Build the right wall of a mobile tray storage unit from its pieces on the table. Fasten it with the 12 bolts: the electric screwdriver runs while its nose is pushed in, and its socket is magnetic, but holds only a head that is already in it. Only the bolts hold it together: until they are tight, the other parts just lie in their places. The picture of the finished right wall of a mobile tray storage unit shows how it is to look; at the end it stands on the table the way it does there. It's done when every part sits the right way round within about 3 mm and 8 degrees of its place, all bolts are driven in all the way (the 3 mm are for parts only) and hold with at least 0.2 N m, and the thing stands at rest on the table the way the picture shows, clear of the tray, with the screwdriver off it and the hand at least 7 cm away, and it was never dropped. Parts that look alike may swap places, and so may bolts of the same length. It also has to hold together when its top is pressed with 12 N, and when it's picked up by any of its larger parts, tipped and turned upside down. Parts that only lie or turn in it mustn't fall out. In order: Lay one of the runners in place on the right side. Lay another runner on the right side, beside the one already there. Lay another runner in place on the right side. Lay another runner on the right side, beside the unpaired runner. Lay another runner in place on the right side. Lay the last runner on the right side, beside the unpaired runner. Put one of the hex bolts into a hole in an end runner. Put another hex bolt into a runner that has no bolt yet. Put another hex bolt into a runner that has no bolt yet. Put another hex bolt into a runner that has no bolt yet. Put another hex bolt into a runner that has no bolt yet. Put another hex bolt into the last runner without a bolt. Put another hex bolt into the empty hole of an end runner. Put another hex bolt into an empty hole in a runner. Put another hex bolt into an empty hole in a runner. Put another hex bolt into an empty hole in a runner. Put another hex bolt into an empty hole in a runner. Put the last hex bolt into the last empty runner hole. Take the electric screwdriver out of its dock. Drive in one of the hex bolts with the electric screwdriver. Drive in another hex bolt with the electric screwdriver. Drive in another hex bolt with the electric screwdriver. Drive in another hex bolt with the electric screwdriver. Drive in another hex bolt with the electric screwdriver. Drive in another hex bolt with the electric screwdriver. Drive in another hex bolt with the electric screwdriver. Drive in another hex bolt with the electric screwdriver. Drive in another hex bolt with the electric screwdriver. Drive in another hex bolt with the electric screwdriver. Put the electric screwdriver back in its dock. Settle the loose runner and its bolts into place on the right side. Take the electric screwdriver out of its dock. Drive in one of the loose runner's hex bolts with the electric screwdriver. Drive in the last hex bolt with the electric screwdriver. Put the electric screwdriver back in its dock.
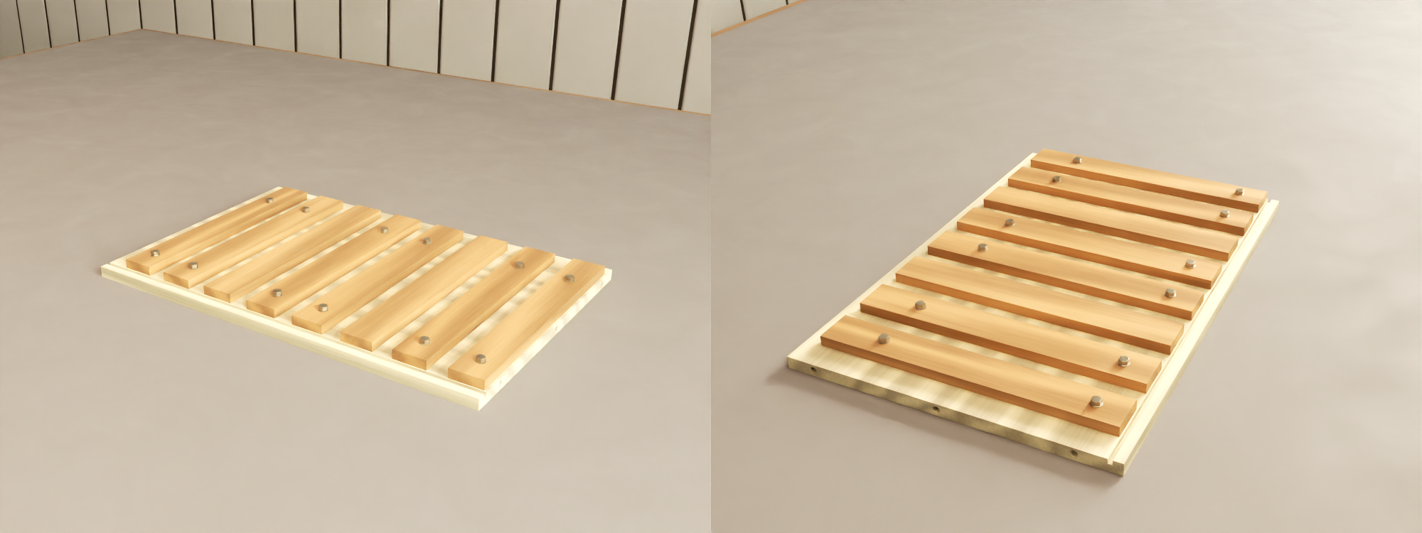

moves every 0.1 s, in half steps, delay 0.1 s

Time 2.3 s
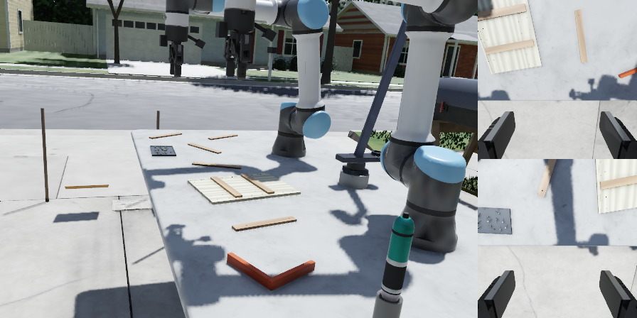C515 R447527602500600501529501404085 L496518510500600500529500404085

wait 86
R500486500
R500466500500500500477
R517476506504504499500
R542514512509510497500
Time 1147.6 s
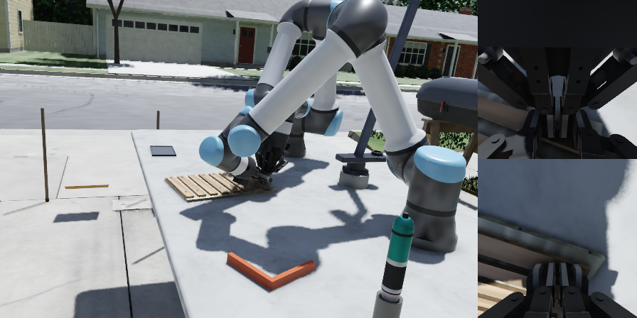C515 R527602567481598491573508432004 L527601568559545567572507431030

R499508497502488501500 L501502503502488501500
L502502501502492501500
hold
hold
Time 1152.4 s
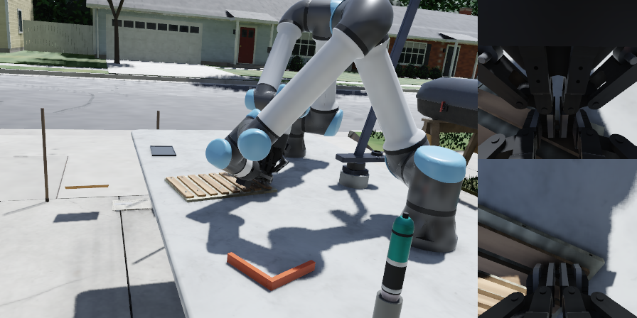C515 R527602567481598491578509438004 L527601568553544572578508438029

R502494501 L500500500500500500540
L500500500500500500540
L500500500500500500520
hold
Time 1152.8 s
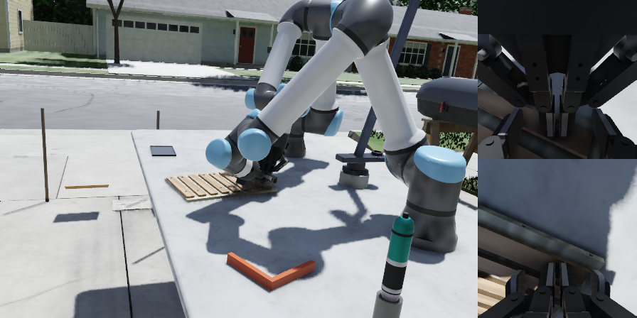C515 R527601567481598491578509437005 L527601568553544572578508437084

hold
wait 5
L497498495
L491494489
L485490482
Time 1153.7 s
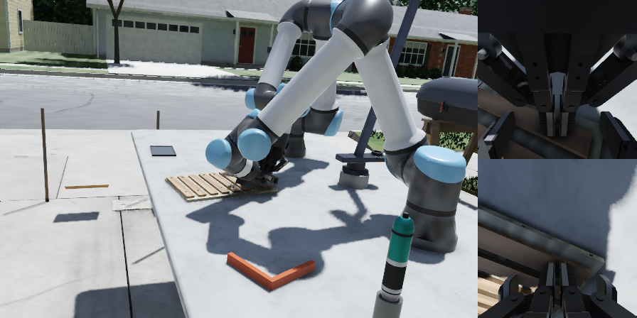C515 R527601567481598491577509437005 L527601567553545572578508437085

R500498500500500500512 L482486477
L480482470
L477478467
L476478465
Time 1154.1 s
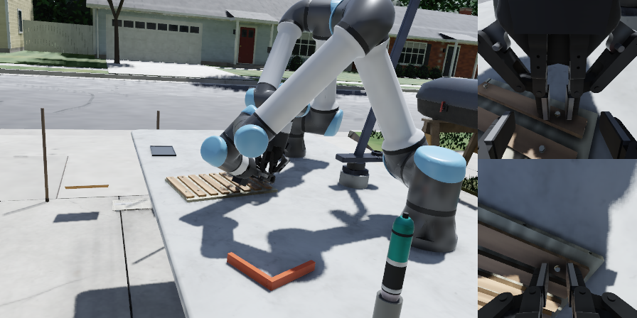C515 R527601567481598491577509437017 L524598562553545572578509438085

L475480467
R502498501 L478482470
R502492501 L483486476
R502486501 L487490483
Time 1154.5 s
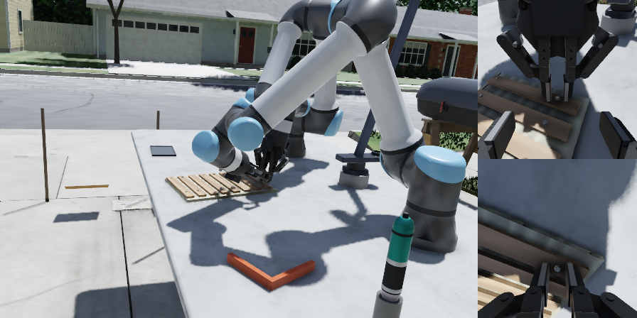C515 R527601567481598491577509437018 L518594555553545572578509438085

R503484503 L489492488
R504484501 L494494492
R504482501 L497498495
R502486501 L499500497
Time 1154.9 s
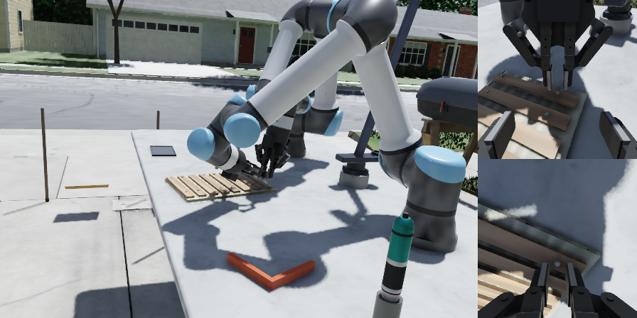C515 R528598568481598491577509437018 L516592552553545572578508438085

R502488501
hold
hold
hold
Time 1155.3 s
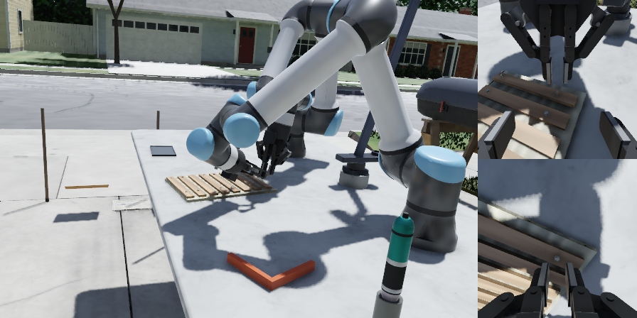C515 R528595568481598491577509437018 L516592552553544572578508437085

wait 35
R497500503502496501540 L500500500500500500460
R493500510504484499540 L500500500500500500460
R483500520509470499540 L500500500500500500460
R474500527514454496513 L500500500500500500463
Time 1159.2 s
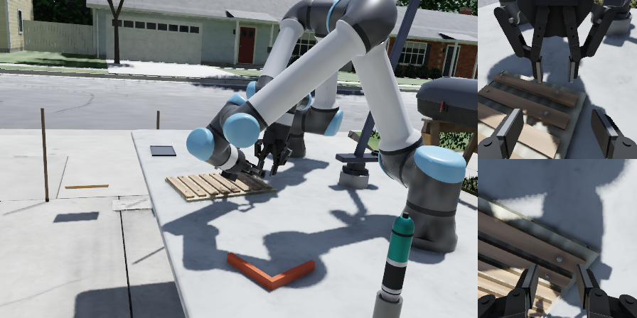C515 R528595569482598491581510442057 L516592552553544572578508437056

R467502536514442494500
R466500540514438494500
R464500541515434492500 L502500501496494501480
R462502540511434491500 L510502503482480503500
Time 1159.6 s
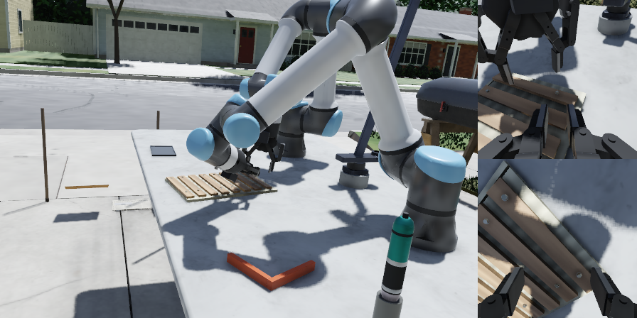C515 R521595576488599495597511480070 L516592552553544572578508438020

R464502539509436490500 L520502504470464503500
R469502536507442492500 L527502507463450505500
R473506531504452493500 L529504507465440505500
R480516523504464495500 L531502508473432506500
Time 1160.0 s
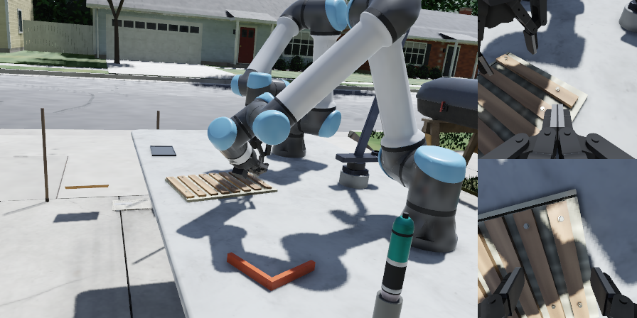C515 R514596585497600499596503527070 L519592553535559573590499457000

R487524515503476497500 L530506512481436507500
R494526506 L522516524490454505500
R499522502 L513526531497474503500
R500516500 L507526530
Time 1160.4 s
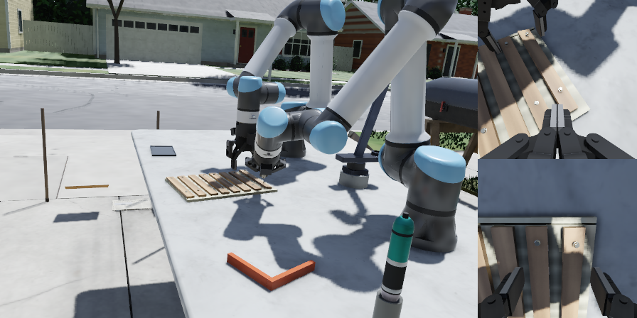C515 R511600588500600500589500545070 L525594556502571571600499498000

R501508498 L504518520
R500504500 L502512513
L500508506
R500500500
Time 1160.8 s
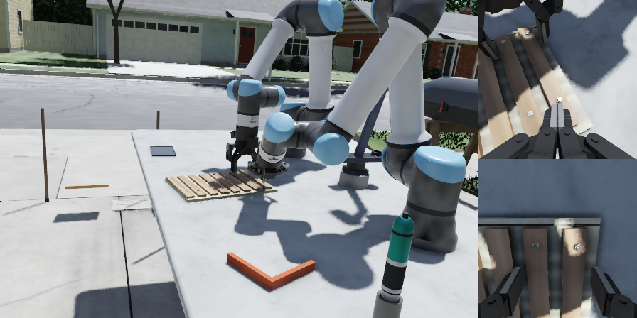C515 R511602588500600500589500545070 L526599561499571570600499503000

hold
hold
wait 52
R498500499
R498502499
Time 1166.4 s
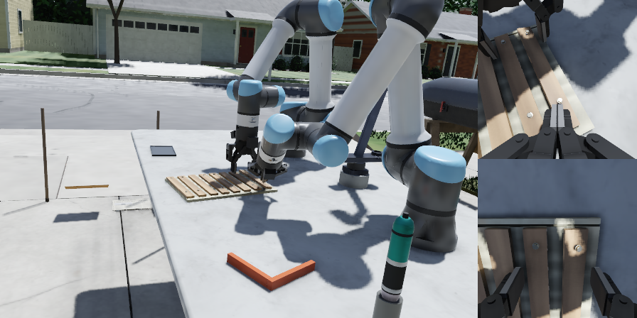C515 R511602588500600500589500545070 L526599561499571571600499503000

R500506500
R500508500
R500508500
hold
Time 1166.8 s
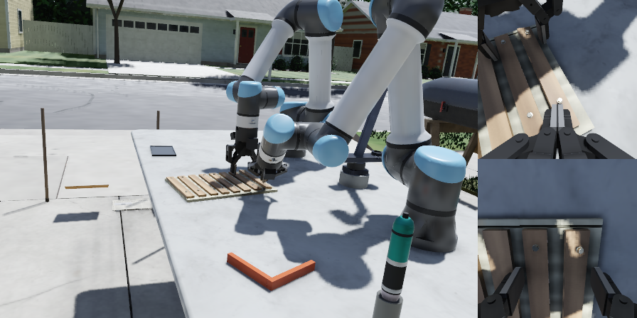C515 R510604588500600500589500545070 L526599561499571571600499503000

R500504500
R500504500
R500504500
R500502500
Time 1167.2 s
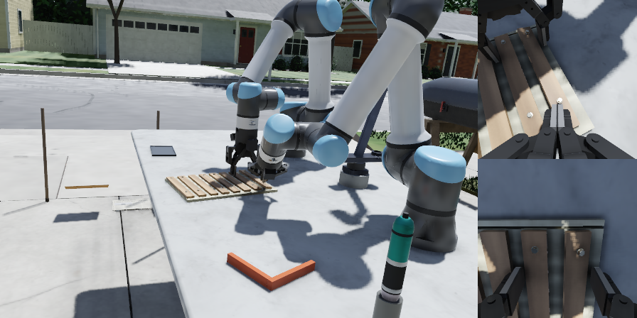C515 R510605588500600500589500545070 L526599561499571571600499503000

R500504500
hold
hold
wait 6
L499502502
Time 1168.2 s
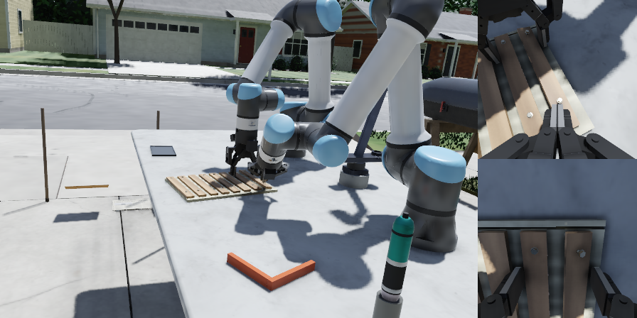C515 R510605588500600500589500545070 L526599561499571571600499503000

L499504502
L500506500
L500506500
L500506500
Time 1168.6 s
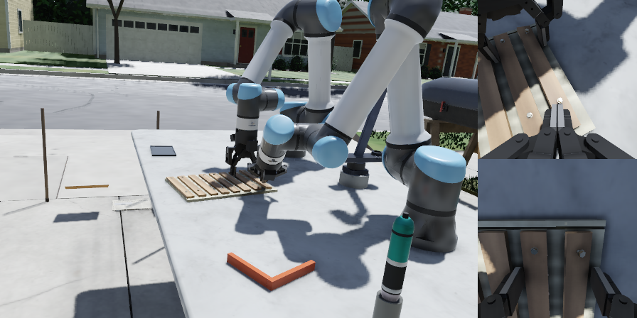C515 R510605588500600500589500545070 L526600561499571571600499503000

L500504500
L500504500
hold
L500502500
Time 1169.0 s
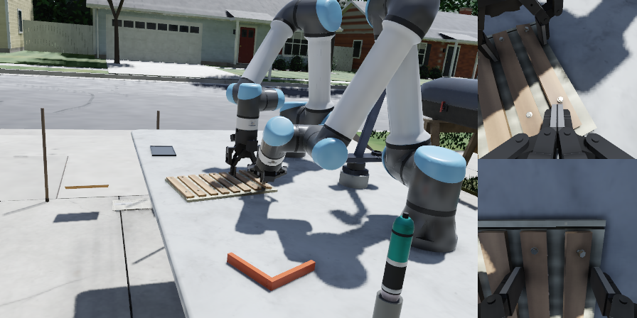C515 R510605588500600500589500545070 L526601561499571571600499503000

L500504500
hold
L500504500
L500506500
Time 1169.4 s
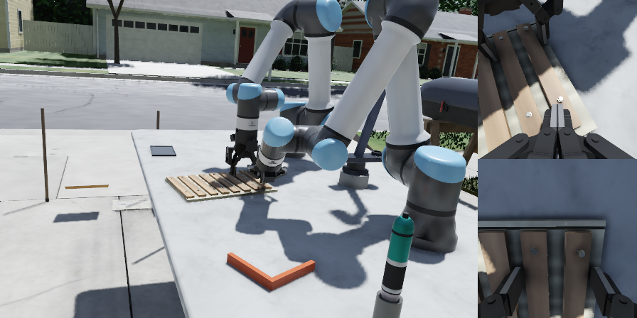C515 R510605588500600500589500545070 L526601561499571571600499503000

hold
hold
hold
hold
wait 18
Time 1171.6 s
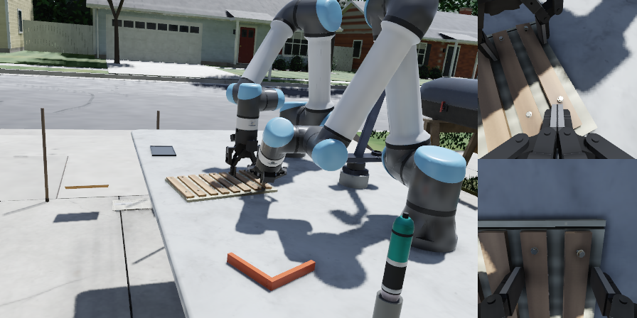C515 R510605588500600500589500545070 L526601561499571571600499503000

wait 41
L500506500
L500508500
hold
R498500499500500500492 L500510500
hold
L500512500
hold
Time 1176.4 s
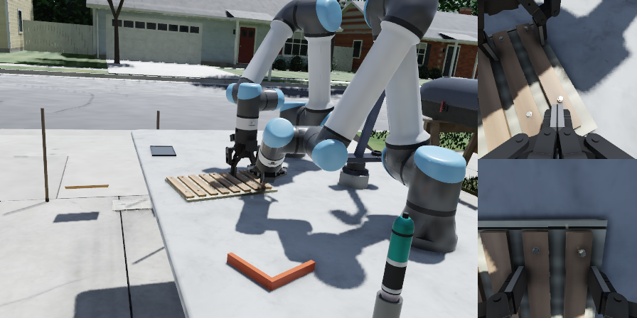C515 R510605588500600500589500545064 L526601561499570571600499503000

L500514500
hold
L500516500
hold
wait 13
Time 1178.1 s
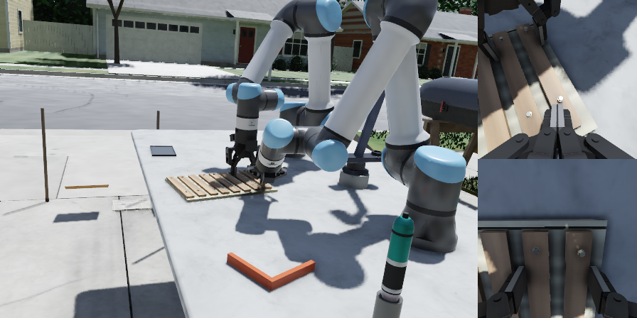C515 R510605588500600500589500545064 L526602561499570572600499503000

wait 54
R500500500 L500518500
hold
L500520500
R500500500500500500493
L502522501
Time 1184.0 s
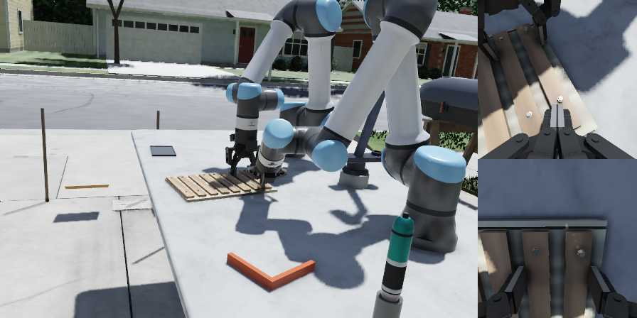C515 R510605588500600500589500545064 L526602561499570572600499502000

L502524501
R500500500500500500504
L502526501
hold
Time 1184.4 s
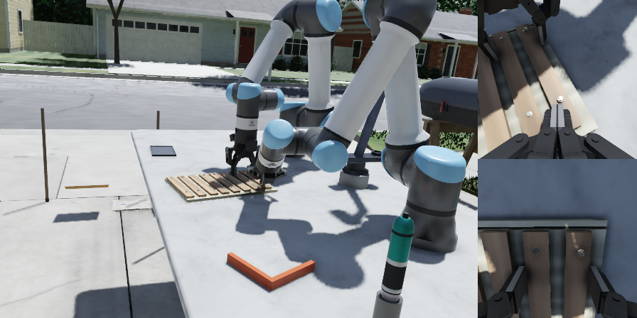C515 R510605588500600500589499545063 L526602561499570572600499502000

R500502500 L502526501
hold
hold
hold
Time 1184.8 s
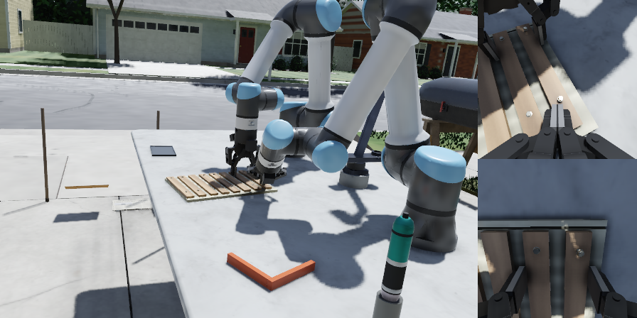C515 R510605588501600501589499545063 L526602561499569572600499502000

hold
hold
hold
hold
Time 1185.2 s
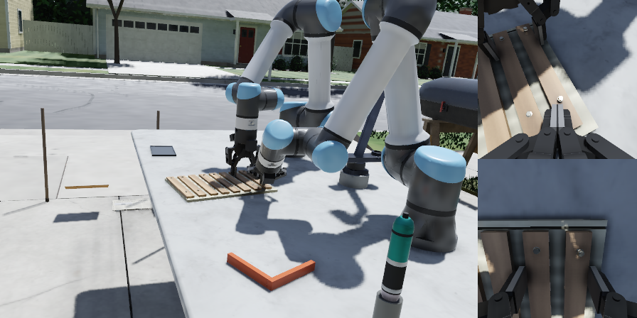C515 R510605588501600501589499545063 L526602561499569572600499502000

hold
hold
hold
hold
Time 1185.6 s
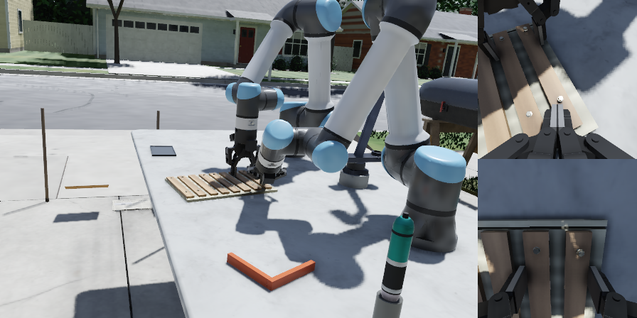C515 R510605588501600501589499545063 L526602561499569572600499502000

hold
hold
hold
hold
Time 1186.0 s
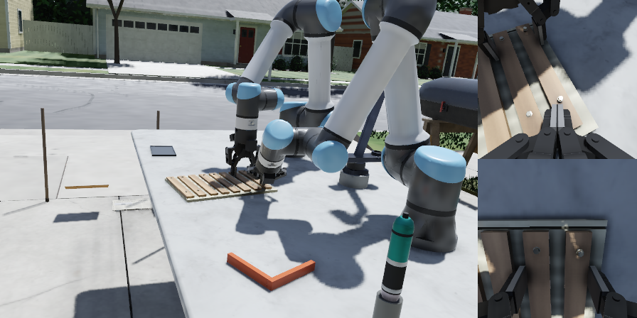C515 R510605588501600501589499545063 L526602561499569572600499502000

hold
hold
hold
hold
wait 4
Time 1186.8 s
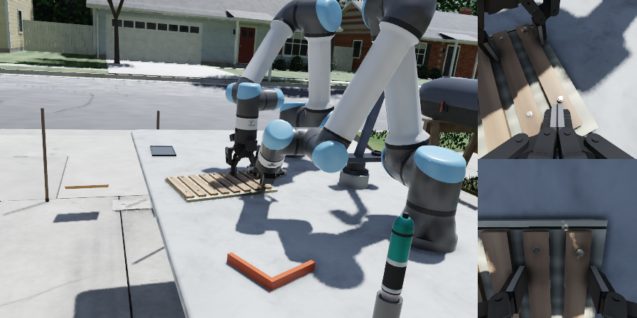C515 R510605588500600501589499545062 L526602561499569572600499502000

hold
hold
hold
R500502500
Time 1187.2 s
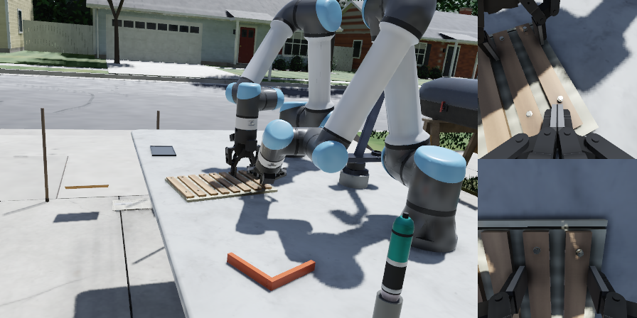C515 R510605588501600501589499545062 L526602561499569572600499503000

R500500500 L499500502500500500500
hold
L499502502499500502505
hold
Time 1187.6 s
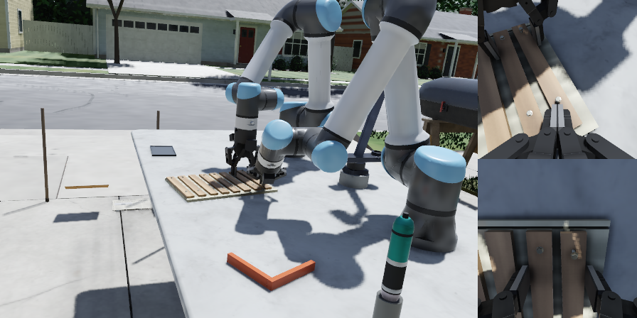C515 R510605588500600500589500545058 L526602561499569572600499502000

L500500500
hold
hold
hold
